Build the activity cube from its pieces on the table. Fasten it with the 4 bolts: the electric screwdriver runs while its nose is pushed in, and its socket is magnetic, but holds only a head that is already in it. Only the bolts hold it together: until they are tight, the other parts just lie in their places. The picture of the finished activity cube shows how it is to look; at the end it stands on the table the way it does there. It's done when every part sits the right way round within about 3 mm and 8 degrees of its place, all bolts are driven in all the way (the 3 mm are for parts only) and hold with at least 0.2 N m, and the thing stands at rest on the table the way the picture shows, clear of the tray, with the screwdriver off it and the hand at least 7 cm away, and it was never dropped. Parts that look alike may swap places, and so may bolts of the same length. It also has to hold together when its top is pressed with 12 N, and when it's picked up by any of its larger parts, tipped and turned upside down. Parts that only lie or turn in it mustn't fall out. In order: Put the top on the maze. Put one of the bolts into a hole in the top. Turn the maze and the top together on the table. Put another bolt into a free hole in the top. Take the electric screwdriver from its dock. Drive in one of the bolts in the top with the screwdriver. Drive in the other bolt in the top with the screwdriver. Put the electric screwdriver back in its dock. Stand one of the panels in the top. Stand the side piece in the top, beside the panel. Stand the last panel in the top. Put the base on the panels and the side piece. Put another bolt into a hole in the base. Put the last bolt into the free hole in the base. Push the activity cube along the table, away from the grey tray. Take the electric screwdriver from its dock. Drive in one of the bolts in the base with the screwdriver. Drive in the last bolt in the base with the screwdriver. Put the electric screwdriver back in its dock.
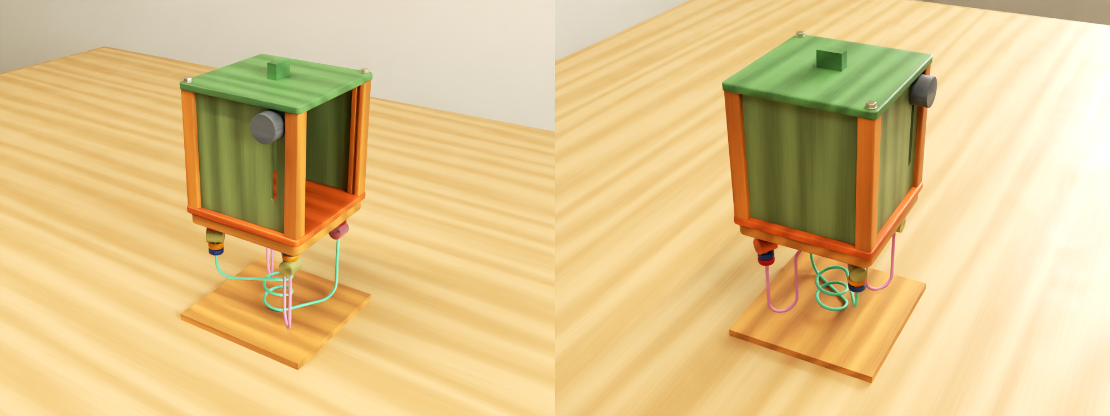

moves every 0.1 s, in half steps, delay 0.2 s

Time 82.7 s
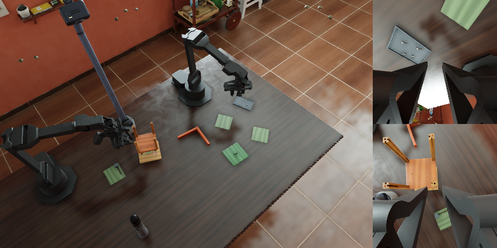C555 R428776422545589512519503402024 L565805514495595529400497492021

L559570545524498496500
L536558526515502497500
L521544512
L511528506
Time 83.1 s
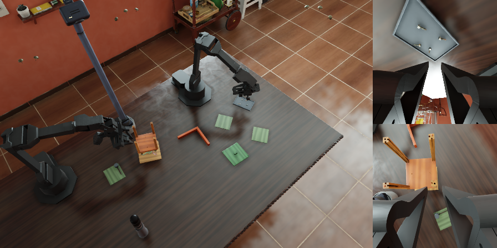C555 R428776422545589512519503402024 L576815522494589544401499489020

hold
hold
hold
hold
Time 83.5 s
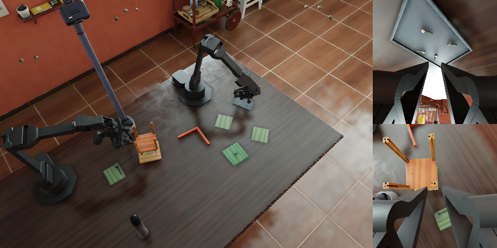C555 R428776422545589512519503402024 L578821523495588547400500491020

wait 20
L503496503498498499497
L504498501498506499500
L503500497497516497497
L503504497497524497500
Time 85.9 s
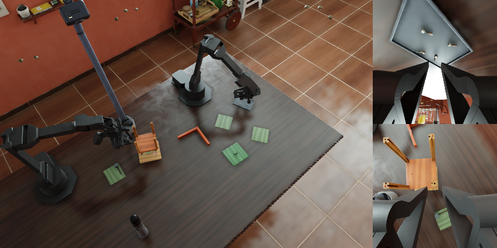C555 R428776422545589512519503402024 L578822523495588547400500491017

L503506497495528496500
L505502497497524495500
hold
hold
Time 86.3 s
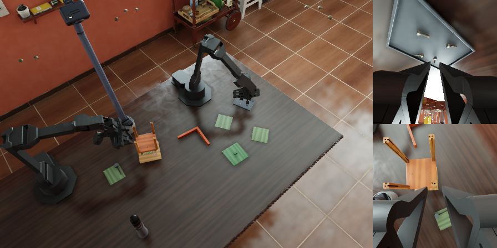C555 R428776422545588512519503402024 L578824524500589546400499502014

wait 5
L504488495
L503494497
L501500498
L501504498
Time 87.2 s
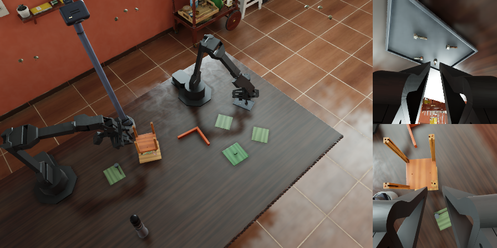C555 R428776422545588512519503402024 L578825524502589546400499505014

L501506498
L503508497
L501508498
L501508498
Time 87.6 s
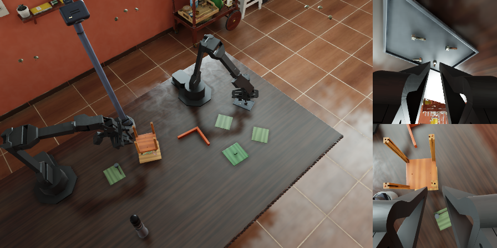C555 R428776422545588512519503402024 L578826524503589546400500506014

L501508498
hold
hold
hold
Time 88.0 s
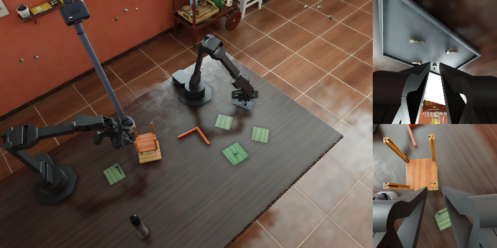C555 R428776422545588512519503402024 L578828524503589546400500506015

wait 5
L501502498498500499485
hold
hold
hold
